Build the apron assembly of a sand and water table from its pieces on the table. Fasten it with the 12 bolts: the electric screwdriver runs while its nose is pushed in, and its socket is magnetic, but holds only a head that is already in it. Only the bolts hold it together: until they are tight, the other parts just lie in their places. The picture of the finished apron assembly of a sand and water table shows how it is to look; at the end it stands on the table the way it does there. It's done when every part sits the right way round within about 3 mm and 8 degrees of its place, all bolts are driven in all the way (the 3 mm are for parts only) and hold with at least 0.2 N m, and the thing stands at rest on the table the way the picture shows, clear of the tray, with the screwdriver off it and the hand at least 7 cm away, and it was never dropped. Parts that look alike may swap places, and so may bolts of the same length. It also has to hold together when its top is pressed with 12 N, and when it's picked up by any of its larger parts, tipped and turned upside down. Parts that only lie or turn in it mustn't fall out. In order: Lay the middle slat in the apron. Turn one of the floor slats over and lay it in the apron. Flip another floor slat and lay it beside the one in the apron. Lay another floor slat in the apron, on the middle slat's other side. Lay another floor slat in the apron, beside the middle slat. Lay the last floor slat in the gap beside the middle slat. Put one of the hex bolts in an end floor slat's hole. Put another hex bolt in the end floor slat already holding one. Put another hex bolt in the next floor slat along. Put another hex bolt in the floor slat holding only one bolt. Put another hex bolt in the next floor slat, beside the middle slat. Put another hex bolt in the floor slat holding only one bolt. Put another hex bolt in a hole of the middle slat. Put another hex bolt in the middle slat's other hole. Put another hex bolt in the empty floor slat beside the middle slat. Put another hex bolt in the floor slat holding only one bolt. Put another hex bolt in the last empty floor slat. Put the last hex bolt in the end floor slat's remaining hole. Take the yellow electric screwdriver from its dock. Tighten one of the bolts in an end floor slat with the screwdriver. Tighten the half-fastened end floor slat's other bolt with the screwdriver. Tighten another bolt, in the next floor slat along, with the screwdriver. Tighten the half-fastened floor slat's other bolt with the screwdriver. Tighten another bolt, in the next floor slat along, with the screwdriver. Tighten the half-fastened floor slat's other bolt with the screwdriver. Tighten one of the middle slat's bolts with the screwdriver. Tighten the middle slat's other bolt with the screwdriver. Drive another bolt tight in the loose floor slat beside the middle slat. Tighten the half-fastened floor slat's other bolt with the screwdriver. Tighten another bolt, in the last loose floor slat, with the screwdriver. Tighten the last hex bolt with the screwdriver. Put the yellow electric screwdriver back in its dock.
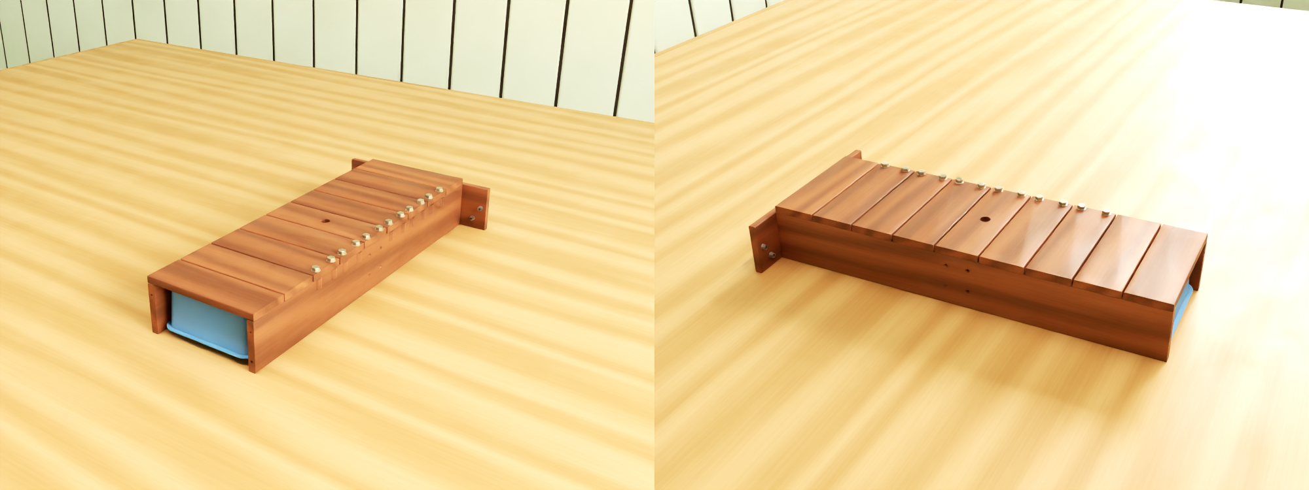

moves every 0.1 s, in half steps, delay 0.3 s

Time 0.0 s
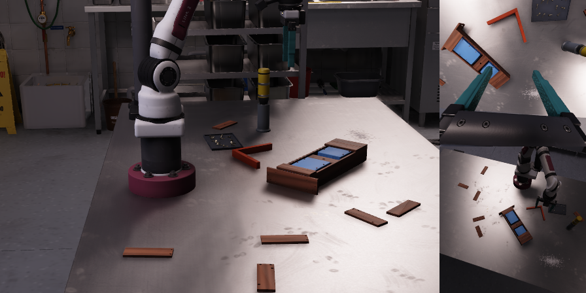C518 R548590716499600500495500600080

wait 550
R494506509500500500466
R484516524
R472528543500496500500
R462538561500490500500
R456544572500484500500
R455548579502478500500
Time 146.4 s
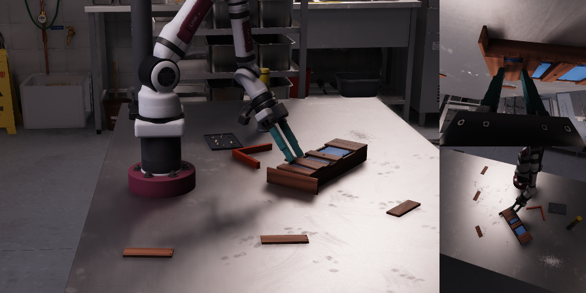C518 R549642664548579463563499578032

R498506500
hold
R500504500
R502506502
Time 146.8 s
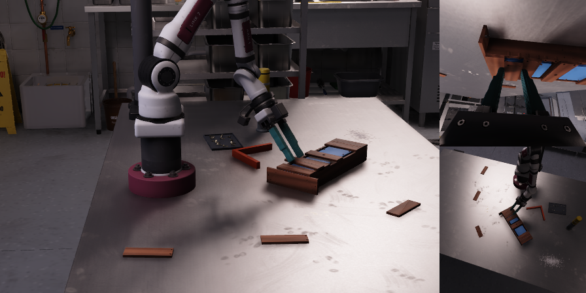C518 R549642664548579462563499578032

R502506500
hold
hold
hold
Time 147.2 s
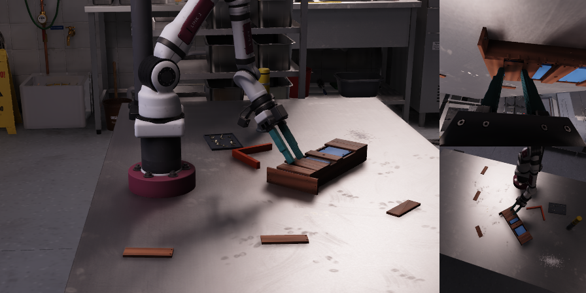C518 R549643664548579462563499578032

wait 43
R498500500
hold
hold
hold
hold
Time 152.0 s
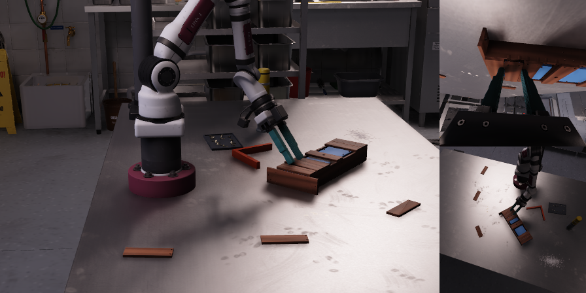C518 R549643664548579462562499578032

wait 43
R500500500500500500505
hold
hold
hold
R500494498500500500509
R498478492
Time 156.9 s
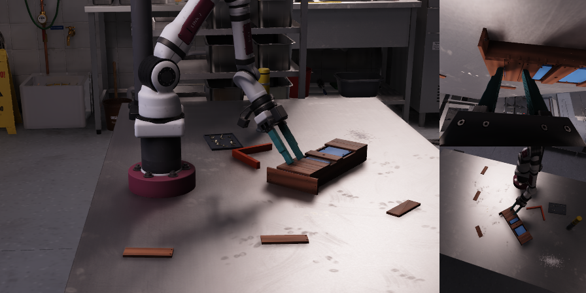C518 R549643664548579462562499578037

R490468473500504500500
R479472447498512500500
R470480423498524502500
R462490406499536504500
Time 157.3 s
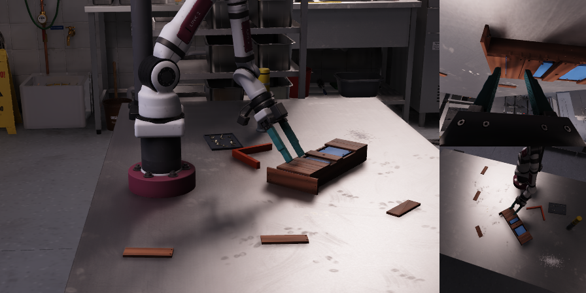C518 R548640663548579462563499578046

R461496400500548508500
R462498406502556508500
R464498416504560509500
R463498420504562509500
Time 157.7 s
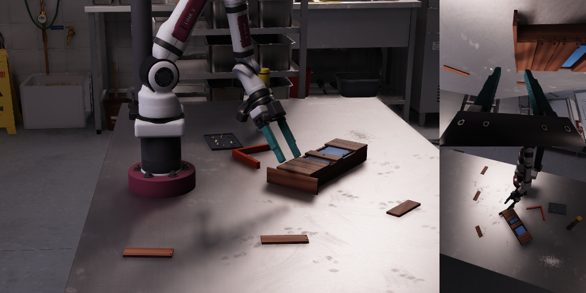C518 R542637646539580454576500565046

R463500420506564509500
R461500420509564506500
R459502419511566504500
R454502416513566503500
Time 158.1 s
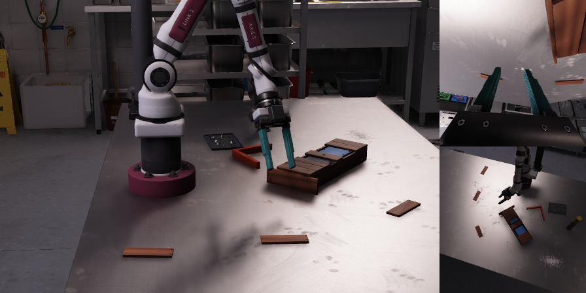C518 R535636629512584447596504529046

R448504415513566501500
R442504418514566499500
R439504421515566495500
R433506422514568491500
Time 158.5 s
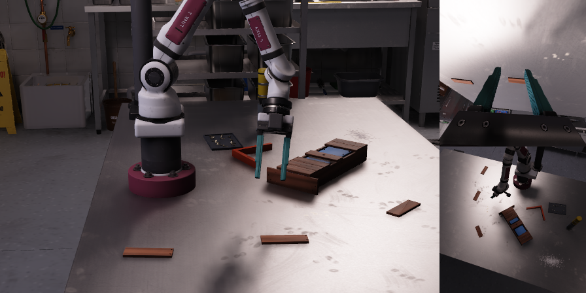C518 R527637612486589456598507484046

R429506423514568489500
R426504428512566487500
R423500432509566484500
R419500433509564482500
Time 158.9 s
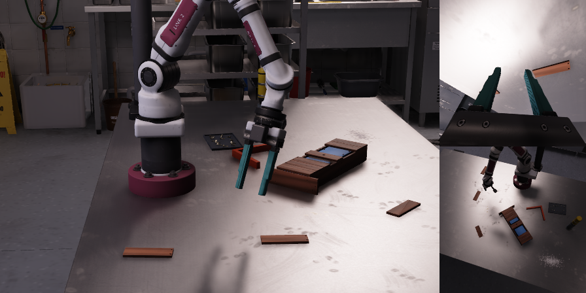C518 R514638596474594477581508442046

R419504433506564480500
R419508435502562479500
R419512435498560478500
R417518435496556480500
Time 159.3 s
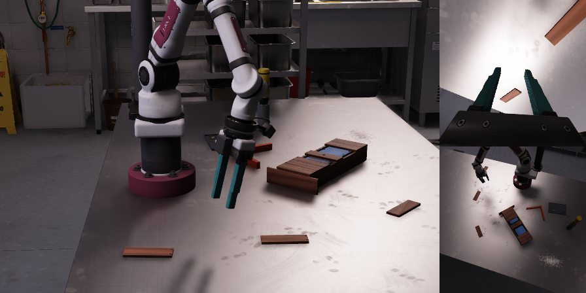C518 R499638582480598496547506412046

R418528437495548485500
R423542442494536489500
R437550454494524493500
R461554471495512497500
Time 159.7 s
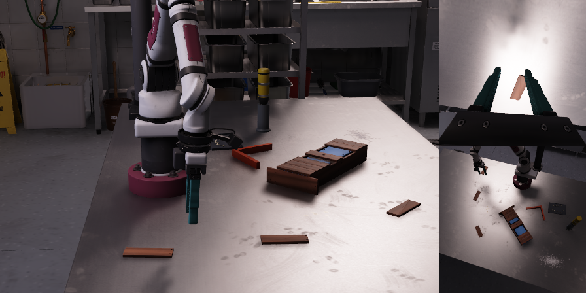C518 R483641569496600502509502400046

R481550486
R491540494
R496526499
R500512500
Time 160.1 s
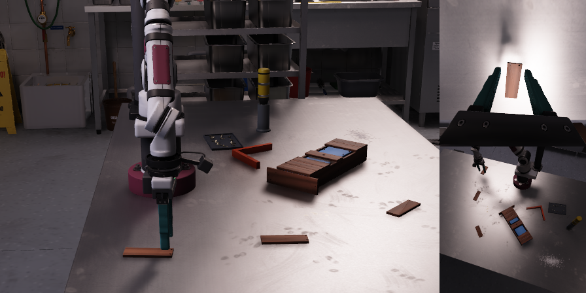C518 R473651561501600500494500400046

hold
hold
R500500500500502500500
hold
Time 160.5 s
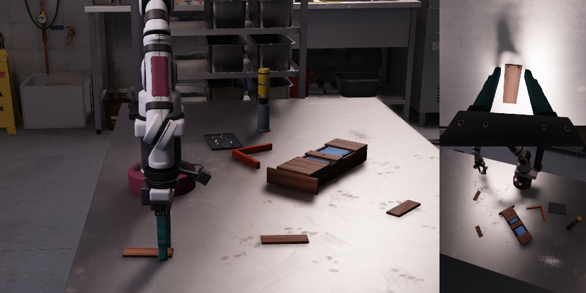C518 R472656560501600500494500400046

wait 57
R500498500500500500497
hold
hold
hold
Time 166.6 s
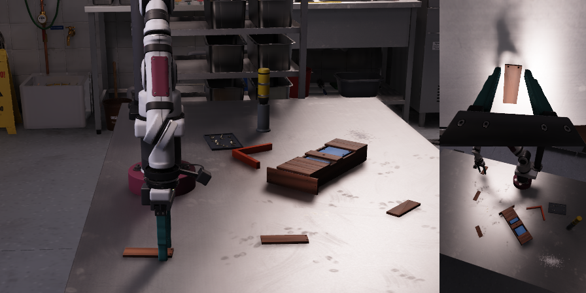C518 R472656560501600499494500400046

hold
hold
hold
R500500500500500500497
hold
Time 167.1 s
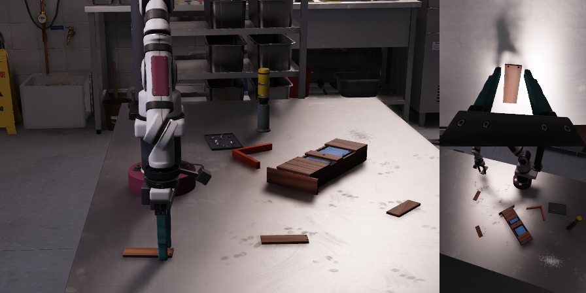C518 R472655560501600499494500400043

R500500500500500500497
hold
R500500500500500500497
hold
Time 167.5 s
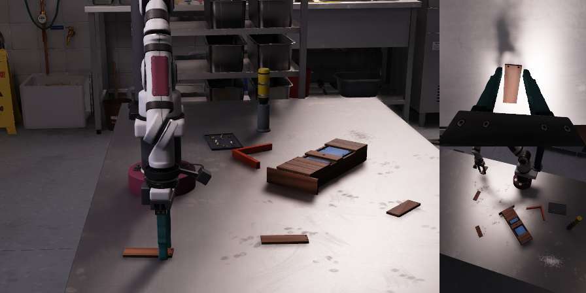C518 R472655560501600499494500400037

R500500500500500500497
hold
R500500500500500500497
hold
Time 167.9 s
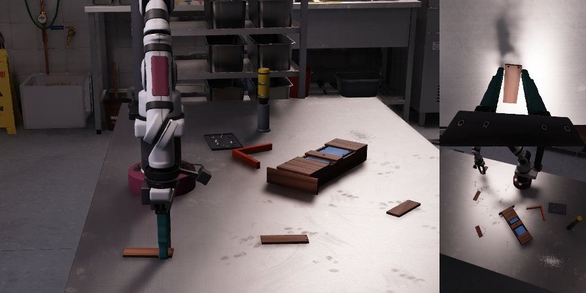C518 R472655560501600499494500400033

hold
R500496500
R502478500
R507458505500498500500
R528442517500494500500
R553438530500490500500
R574450542502482500500
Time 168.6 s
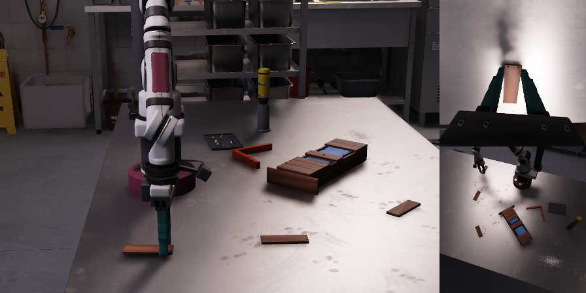C518 R473653560501600499494499400033

R588466549504474499500
R594480552504466499500
R595488554504460499500
R595496556504454497500
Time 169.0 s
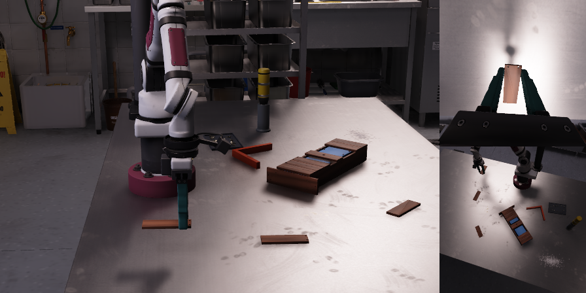C518 R484641567500600499503499400033

R594500558504448497500
R592500561504446497500
R591498565504446497500
R589496567504448497500
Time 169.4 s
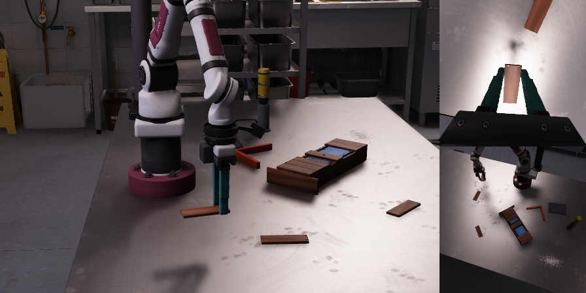C518 R503639578500600500532500405033

R588496572504448497500
R587496576505448497500
R584498581505446497500
R578498582505446497500
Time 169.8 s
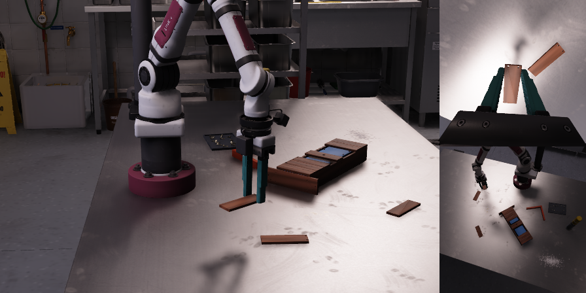C518 R520639592499600501565502424033

R574498583504446497500
R571496585504448497500
R570494590504446497500
R566494591505446497500
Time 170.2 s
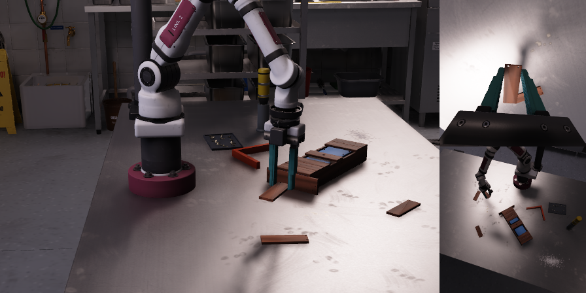C518 R536638608499600503588503453033

R562496591505446497500
R558496594505448497500
R554496595504448497500
R547498599504446499500
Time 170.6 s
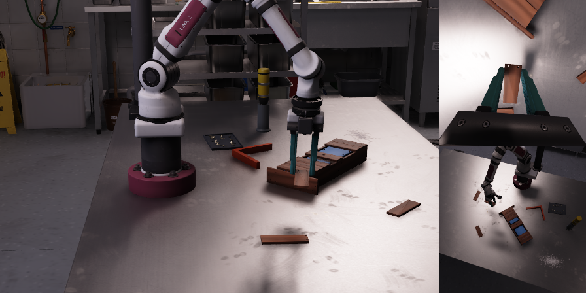C518 R549637626498600504599503489033

R541500602504446499500
R538500606506448499500
R536500607505448497500
R532498608504448497500
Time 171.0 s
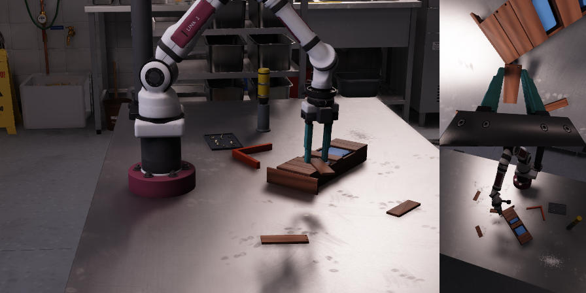C518 R559636645496600504597502526033

R529498608504452499500
R527498609504458499500
R526502607504466499500
R528504607504474499500
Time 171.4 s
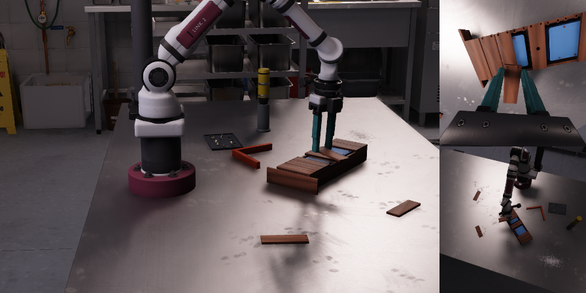C518 R565636667496600504581501559033

R527508603504480499500
R521516583
R517524562504494497500
R511528534
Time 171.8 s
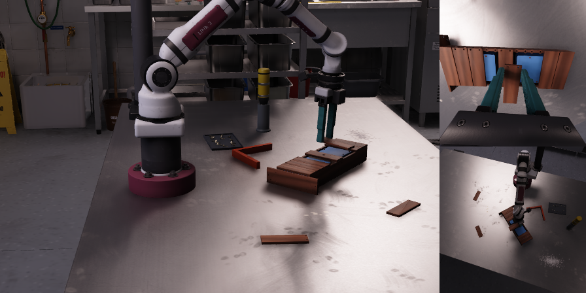C518 R571636688494600504566501575033

R505526515502500500500
R501516504
hold
hold
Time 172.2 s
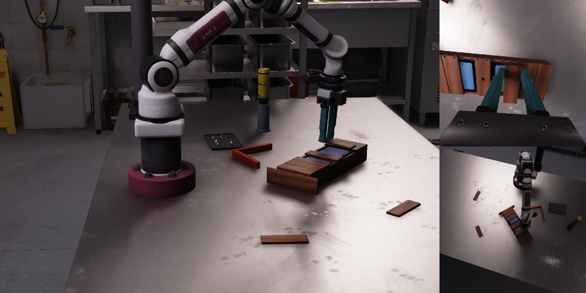C518 R573640699495600504563500578033

R502500500
hold
hold
hold
hold
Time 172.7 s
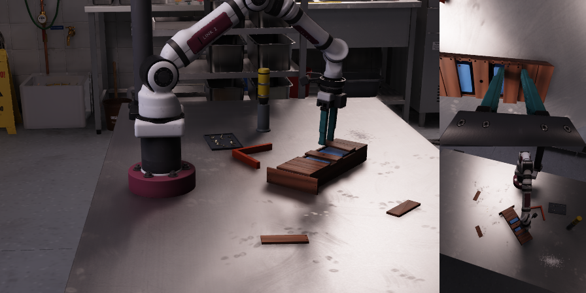C518 R573642699494600505563500577033

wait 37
R500502502
R502506502
R502508502
R500506500
R500506500
hold
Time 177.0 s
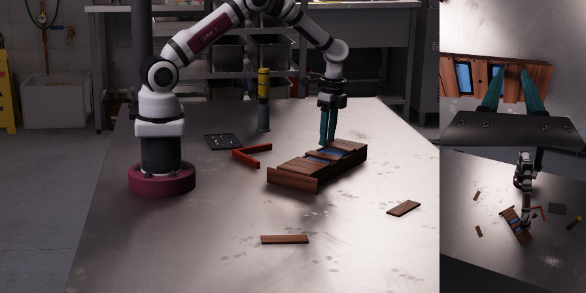C518 R574642699494600505563500577033

R500506500
hold
hold
R500502500
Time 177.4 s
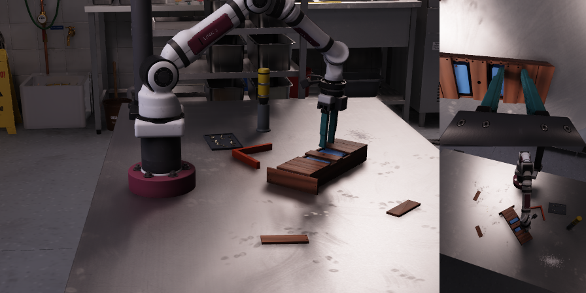C518 R574643699494600505563500577033

hold
hold
hold
hold
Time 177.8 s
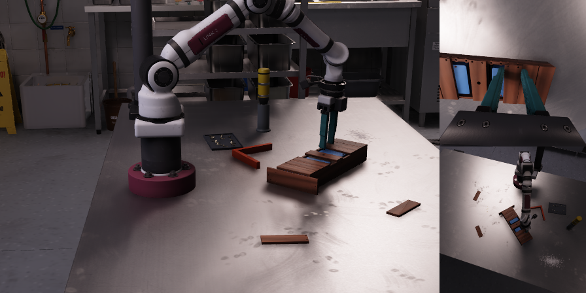C518 R574644699495600505563500577033

hold
hold
hold
hold
hold
hold
hold
hold
hold
hold
hold
hold
hold
hold
hold
hold
hold
hold
hold
hold
hold
hold
hold
hold
hold
hold
hold
hold
hold
hold
hold
hold
hold
hold
hold
hold
hold
hold
hold
R500500500
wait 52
R498500500
hold
R500500500
hold
hold
hold
hold
hold
hold
hold
hold
hold
hold
hold
hold
hold
hold
hold
hold
hold
hold
hold
hold
hold
hold
hold
hold
hold
hold
hold
hold
hold
hold
hold
hold
hold
hold
hold
hold
hold
hold
hold
hold
hold
hold
hold
hold
hold
hold
R500500500500500500505
hold
hold
hold
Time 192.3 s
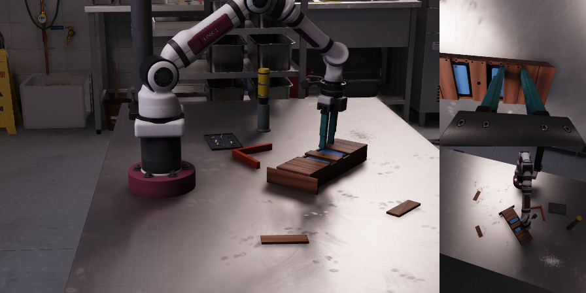C518 R574644699495600505563500577033

R500500500500500500509
R503490493
R505474487500498500500
R513468463500494498500
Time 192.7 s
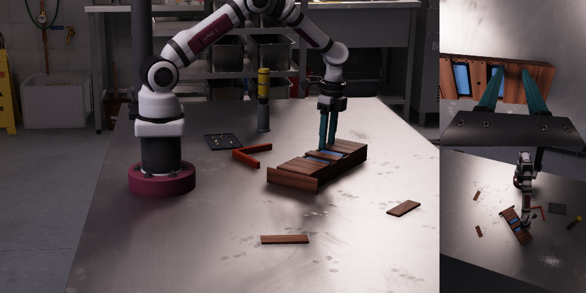C518 R574644699495600505563500577038

R521474434499486496500
R528484408500472492500
R531492395500456490500
R533496391499446486500
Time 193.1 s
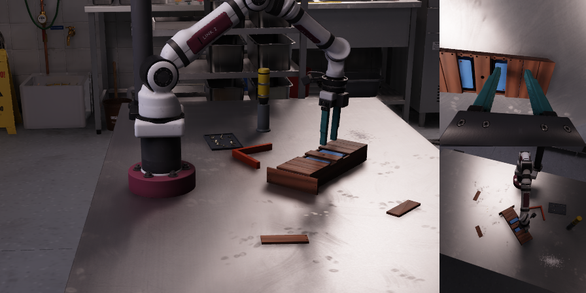C518 R575640696495600505562499579047

R531500392497442486500
R531504392497440484500
R532504389499440484500
R536504386499440484500
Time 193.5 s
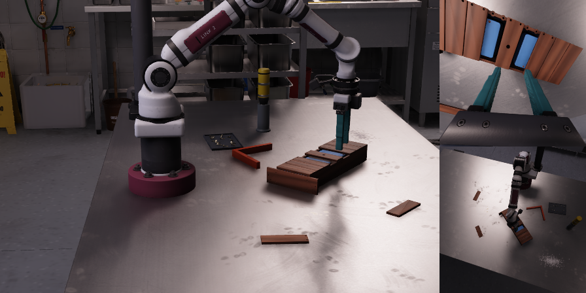C518 R581638676500600506538495592047

R536504388499440484500
R537506390499440484500
R535508391497442484500
R535514393497442484500
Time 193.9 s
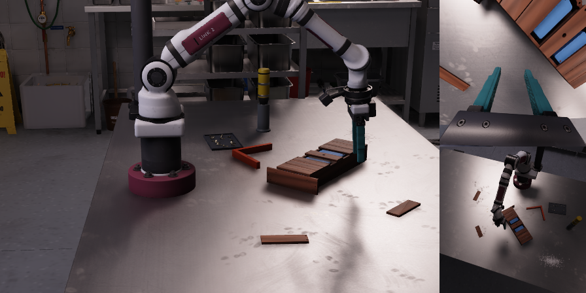C518 R588638653508599508496492600047

R533520395499442484500
R532528397499450486500
R531536404498460488500
R525548423498474490500
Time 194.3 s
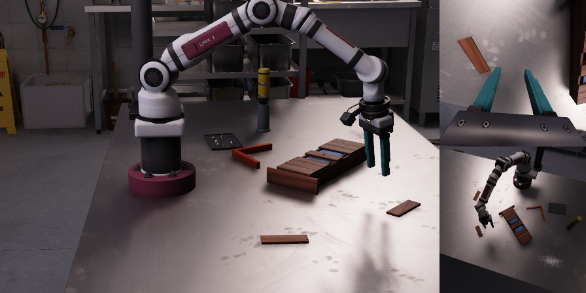C518 R596640631514598513455494589047

R514554450499486494500
R507550474
R504538491
R504522499
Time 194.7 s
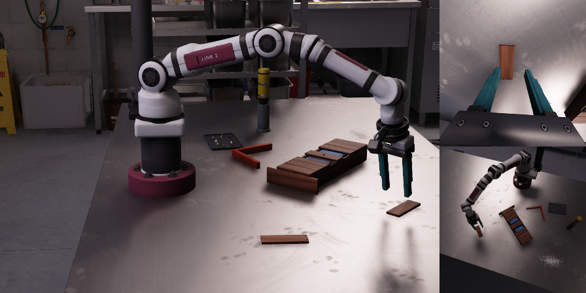C518 R602647612516597519431498572047

hold
hold
R500500500
hold
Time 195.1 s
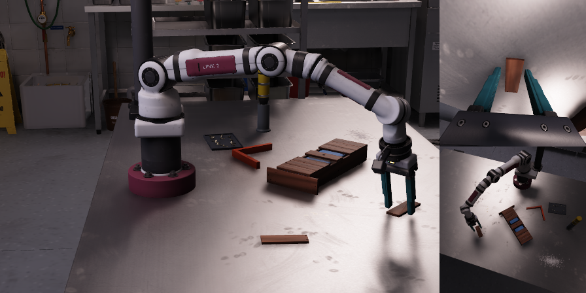C518 R603655609517597519429499571047

hold
hold
hold
hold
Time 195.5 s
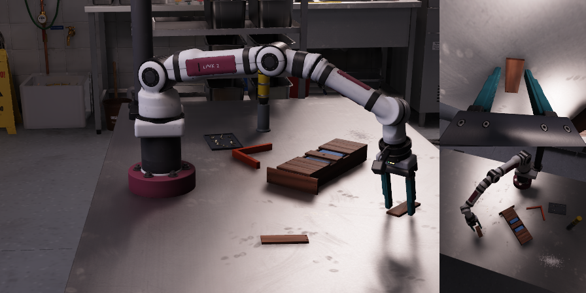C518 R603655609517597518429499571047

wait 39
R498500502
R496500503500500500497
hold
hold
R500500500500500500497
hold
R500500500500500500497
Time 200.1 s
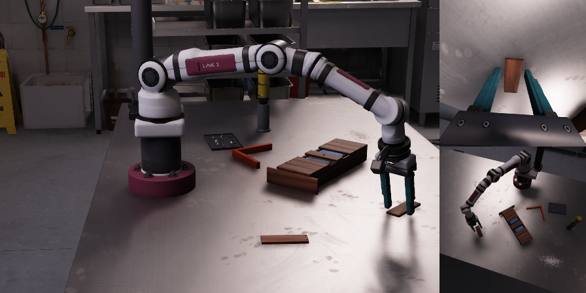C518 R603655610517597518429499571043

hold
R500500500500500500497
hold
R500500500500500500497
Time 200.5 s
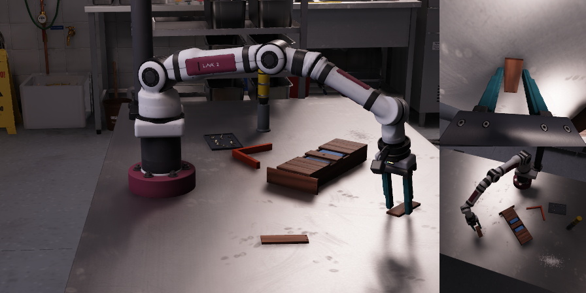C518 R603655610517597518429499571037

hold
R500500500500500500497
hold
hold
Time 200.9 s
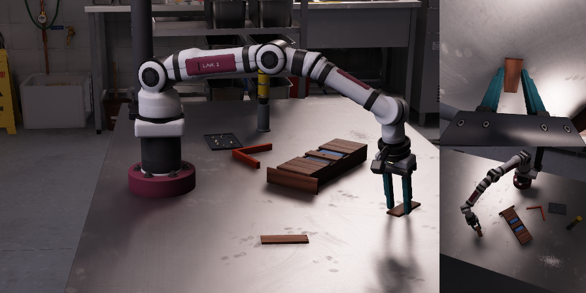C518 R603655610517597518429499571032

R500492502
R497474505500498500500
R491454516500488500500
R481440539498472500500
R468440562498452500500
R453450581498432500500
R446464593498418500500
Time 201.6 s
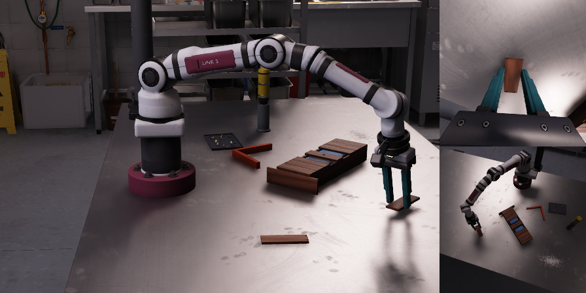C518 R602650611517597519427500568032

R445478597496412503500
R445486597496412503500
R445490597496412503500
R443490600496410503500
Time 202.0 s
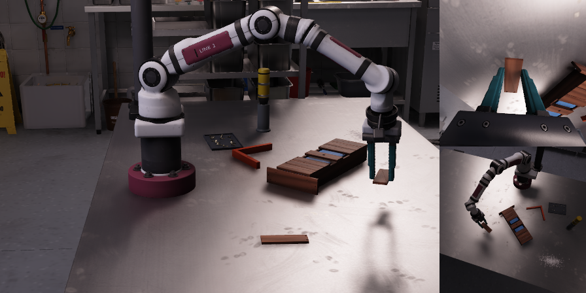C518 R594640626509597522405502532032

R443492600498410502500
R445494599498416502500
R448500594498428500500
R455506587498444500500
